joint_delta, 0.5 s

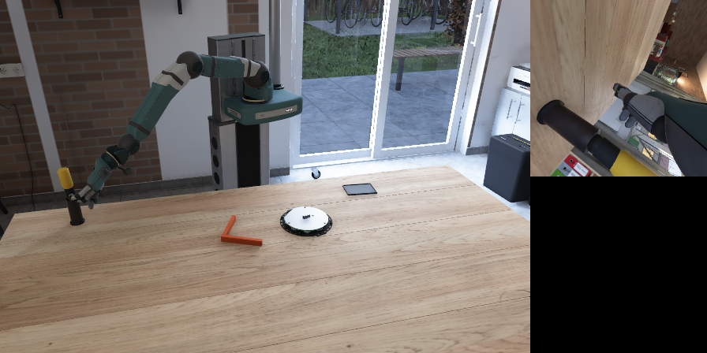R joints 76 68 67 -21 -81, 220 -795 123, -42 -80 -42, 91 -40 -14, 0, tips 64 96 80, 23 80 105, 5 84 111. Torso joints 648. Base. Camera 1623 -928 803, -76 47 -45, 53 85 -1

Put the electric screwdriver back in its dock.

R472453605445502500t501499501i500501500m500500500 B500500500
